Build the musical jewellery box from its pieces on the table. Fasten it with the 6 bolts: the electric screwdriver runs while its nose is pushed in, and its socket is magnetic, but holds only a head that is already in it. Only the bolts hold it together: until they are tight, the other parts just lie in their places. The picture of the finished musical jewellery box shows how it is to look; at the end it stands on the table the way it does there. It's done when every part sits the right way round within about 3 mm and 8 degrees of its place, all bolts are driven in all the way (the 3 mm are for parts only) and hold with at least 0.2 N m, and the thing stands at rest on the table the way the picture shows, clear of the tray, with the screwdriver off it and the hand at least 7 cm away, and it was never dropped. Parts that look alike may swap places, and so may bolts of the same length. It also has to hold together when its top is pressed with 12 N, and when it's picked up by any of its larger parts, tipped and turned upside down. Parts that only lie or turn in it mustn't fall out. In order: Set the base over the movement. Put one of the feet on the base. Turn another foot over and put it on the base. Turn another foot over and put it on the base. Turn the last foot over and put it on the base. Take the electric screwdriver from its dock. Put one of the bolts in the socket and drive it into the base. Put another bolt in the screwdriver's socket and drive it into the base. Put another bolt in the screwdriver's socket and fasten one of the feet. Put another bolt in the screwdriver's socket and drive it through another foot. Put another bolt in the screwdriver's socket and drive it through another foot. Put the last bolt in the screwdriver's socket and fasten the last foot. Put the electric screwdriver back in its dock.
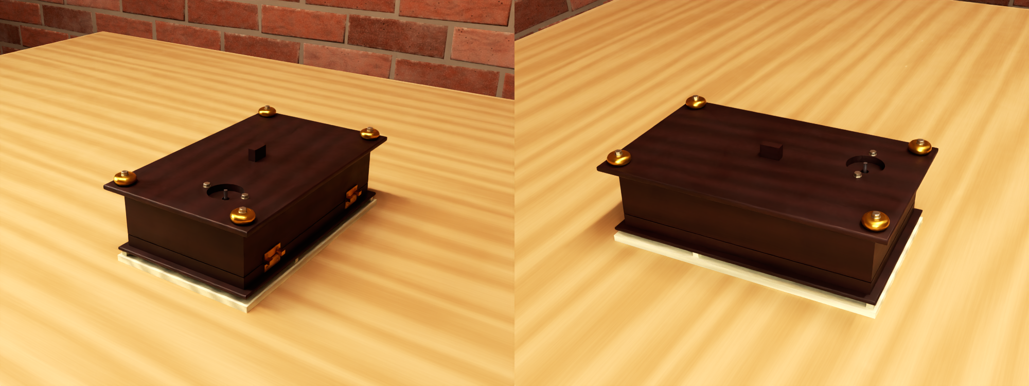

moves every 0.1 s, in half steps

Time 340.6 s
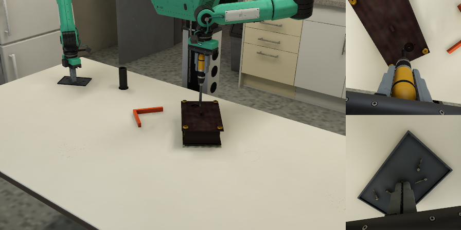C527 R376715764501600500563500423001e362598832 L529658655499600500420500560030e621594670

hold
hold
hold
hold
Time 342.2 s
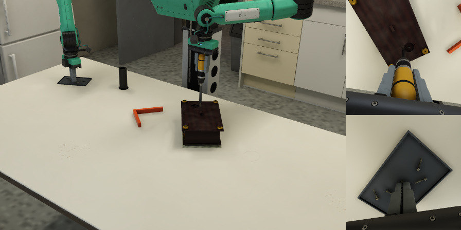C527 R376715764501600500563500423001e362598832 L529658655499600500420500560030e621594670

hold
hold
hold
hold
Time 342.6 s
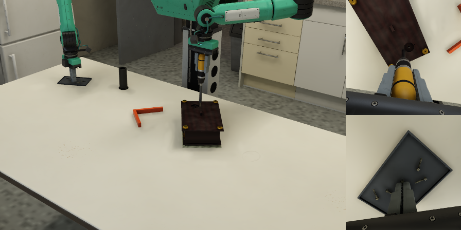C527 R376715764501600500563500423001e362598832 L529658655499600500420500560030e621594670

hold
hold
hold
hold
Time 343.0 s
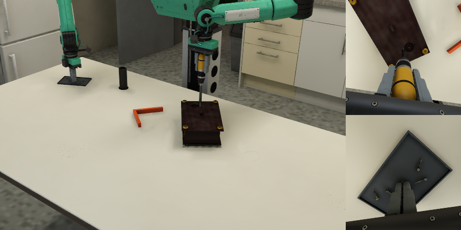C527 R376715764501600500563500423001e362598832 L529658655499600500420500560030e621594670

hold
hold
hold
hold
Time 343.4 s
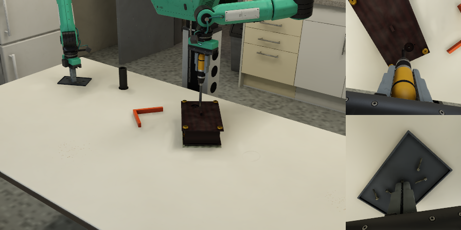C527 R376715764501600500563500423001e362598832 L529658655499600500420500560030e621594670

hold
hold
hold
hold
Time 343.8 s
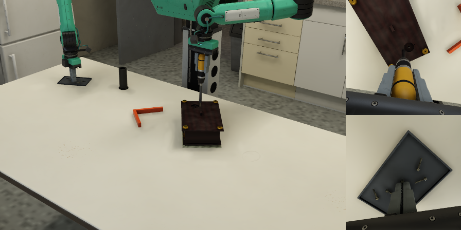C527 R376715764501600500563500423001e362598832 L529658655499600500420500560030e621594670

hold
hold
hold
hold
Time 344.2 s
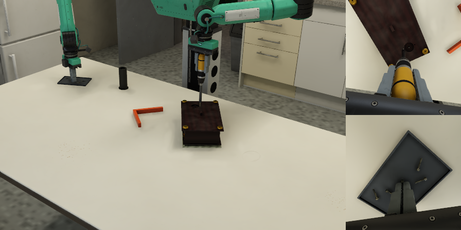C527 R376715764501600500563500422001e362598832 L529658655499600500420500560030e621594670

hold
hold
hold
hold
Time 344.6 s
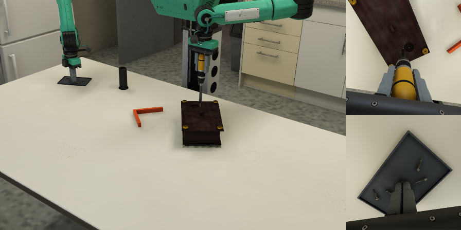C527 R376715764501600500563500422001e362598832 L529658655499600500420500560030e621594670

hold
hold
hold
hold
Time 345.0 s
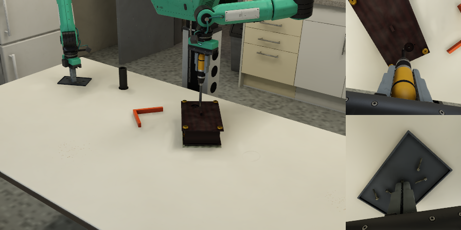C527 R376715764501600500563500422001e362598832 L529658655499600500420500560030e621594670

hold
hold
hold
hold
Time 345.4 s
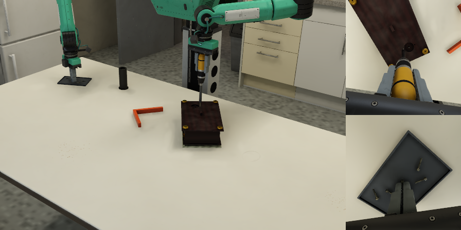C527 R376715764501600500563500422001e362598832 L529658655499600500420500560030e621594670

hold
hold
hold
hold
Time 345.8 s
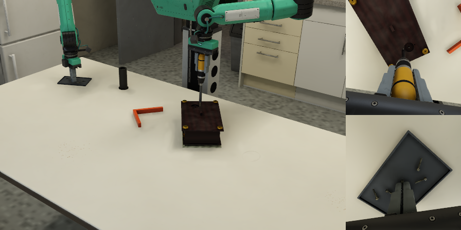C527 R376715764501600500563500422001e362598832 L529658655499600500420500560030e621594670

hold
hold
hold
hold
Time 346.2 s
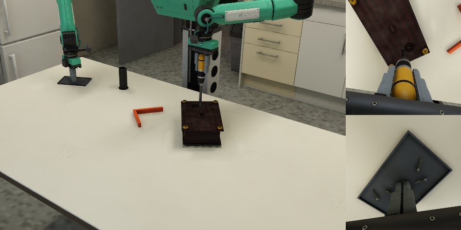C527 R376715764501600500563500422001e362598832 L529658655499600500420500560030e621594670

hold
hold
hold
L501502503
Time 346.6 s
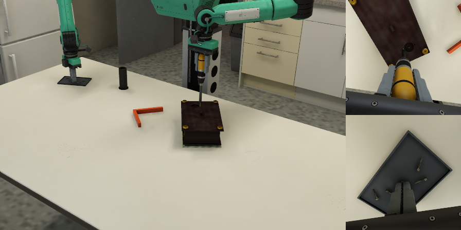C527 R376715764501600500563500422001e362598832 L529658655499600500420500560030e621594670

L501496503
L502494505
L504496506
hold
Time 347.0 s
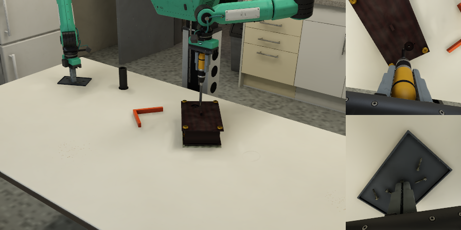C527 R376715764501600500563500422001e362598833 L529657655499600500420499560030e621594671

L503498503
L501502503
L501504503
L500506500
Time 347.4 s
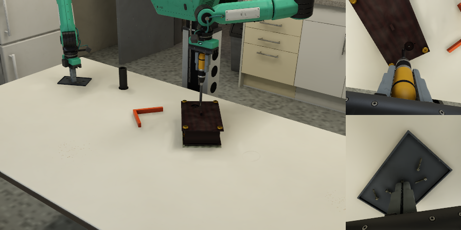C527 R376715764501600500563500423001e362598832 L529657655499600500420500560030e621594671

L500508500
hold
L501506503
hold
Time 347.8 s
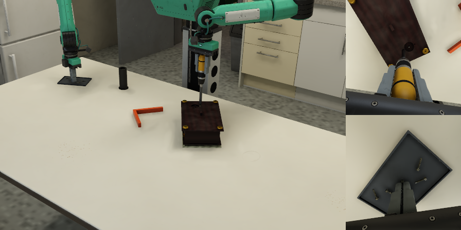C527 R376715764501600500563500422001e362598833 L529659655499600500420499560030e621594671

hold
R499500502
hold
hold
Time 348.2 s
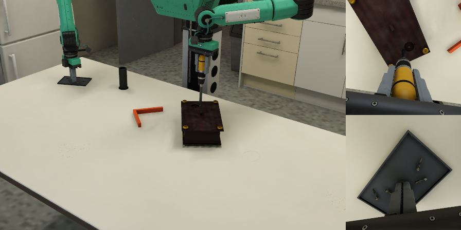C527 R376715764501600500563500423001e362598833 L529659655499600500420499560030e621594671

L501496503501500498500
hold
hold
hold
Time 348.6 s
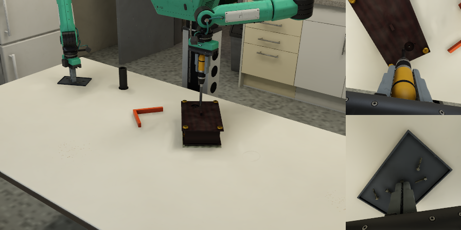C527 R375715764501600500563500423001e362598833 L529659655500600500420500560030e621594670

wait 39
R501494503
R503480503 L500498500
R508460497497504497500
R518438482496508488500 L502502501
